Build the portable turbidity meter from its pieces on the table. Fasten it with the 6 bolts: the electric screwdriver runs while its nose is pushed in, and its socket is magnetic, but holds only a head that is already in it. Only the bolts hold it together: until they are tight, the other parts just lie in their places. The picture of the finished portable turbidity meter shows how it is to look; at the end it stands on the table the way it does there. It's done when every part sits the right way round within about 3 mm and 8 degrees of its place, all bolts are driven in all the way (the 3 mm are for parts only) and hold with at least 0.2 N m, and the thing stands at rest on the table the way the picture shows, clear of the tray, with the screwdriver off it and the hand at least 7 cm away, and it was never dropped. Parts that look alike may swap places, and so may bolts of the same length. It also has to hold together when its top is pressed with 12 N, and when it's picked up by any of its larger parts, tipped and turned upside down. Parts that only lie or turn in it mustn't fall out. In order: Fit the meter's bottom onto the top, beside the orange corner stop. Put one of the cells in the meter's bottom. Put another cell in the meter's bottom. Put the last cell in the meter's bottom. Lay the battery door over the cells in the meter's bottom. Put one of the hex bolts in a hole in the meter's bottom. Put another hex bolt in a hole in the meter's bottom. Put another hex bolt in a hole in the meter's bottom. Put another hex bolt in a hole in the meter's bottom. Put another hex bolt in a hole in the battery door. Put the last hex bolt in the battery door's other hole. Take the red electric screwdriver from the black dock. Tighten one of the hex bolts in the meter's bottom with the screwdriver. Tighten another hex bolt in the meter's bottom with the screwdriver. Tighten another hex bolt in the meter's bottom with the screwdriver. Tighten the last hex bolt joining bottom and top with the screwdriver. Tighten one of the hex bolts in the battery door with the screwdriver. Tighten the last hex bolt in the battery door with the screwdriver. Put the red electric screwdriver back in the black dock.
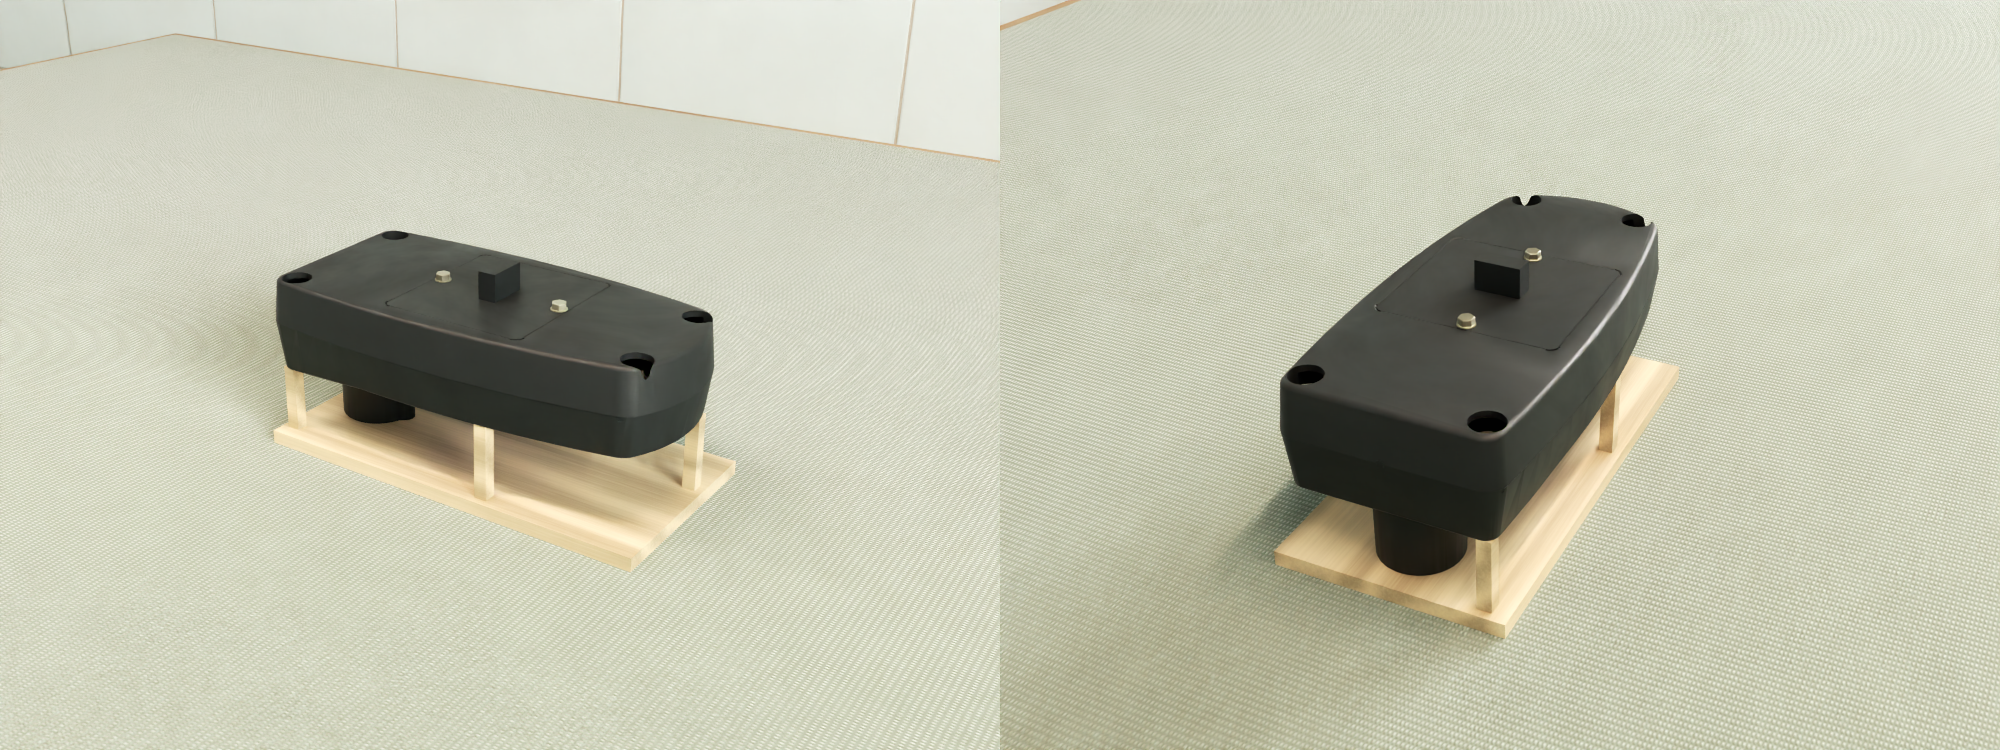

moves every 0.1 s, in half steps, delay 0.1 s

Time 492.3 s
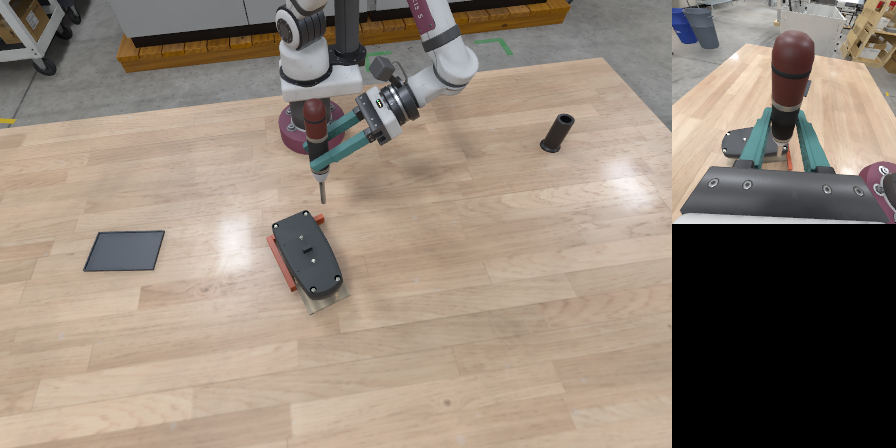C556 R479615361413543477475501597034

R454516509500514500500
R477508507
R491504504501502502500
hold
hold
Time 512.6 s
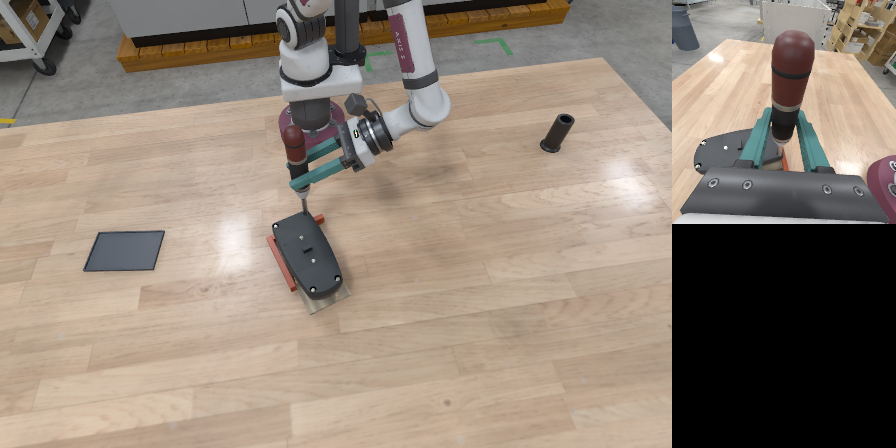C556 R474627363411543483481501598034

R498500501
R497496499
hold
hold
R500502500
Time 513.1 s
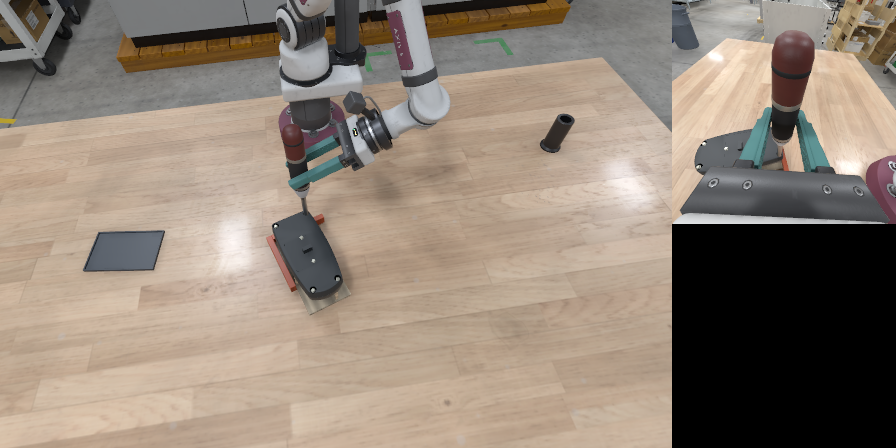C556 R474626363412543483481501598034

hold
hold
hold
hold
hold
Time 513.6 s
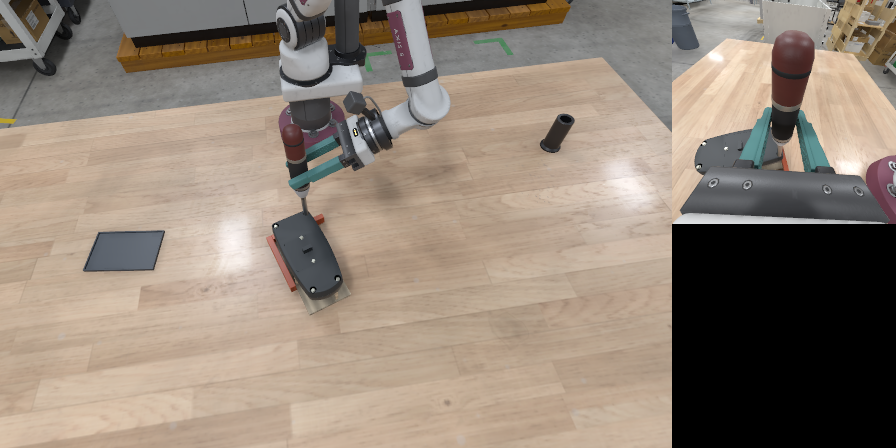C556 R474626363411543483481501598034

hold
hold
hold
hold
hold
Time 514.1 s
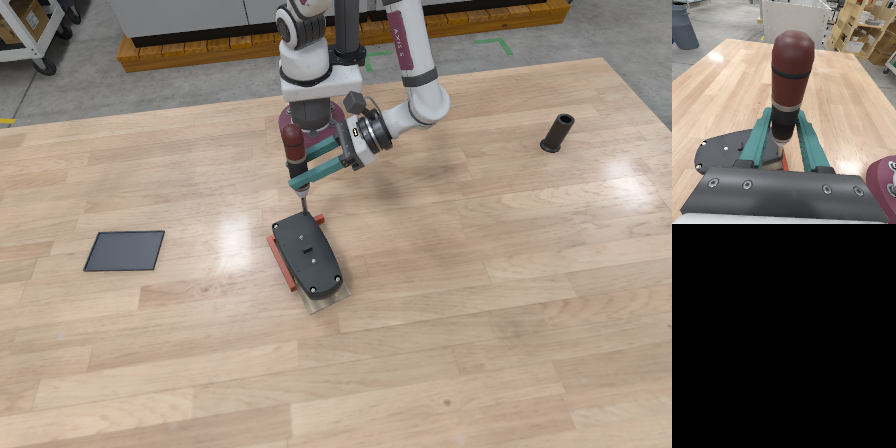C556 R474626363411543483481501598034

R497500508492500497500
R491498516484500491500
R489498521481500490500
R489500521481502490500
R488498513489502489500
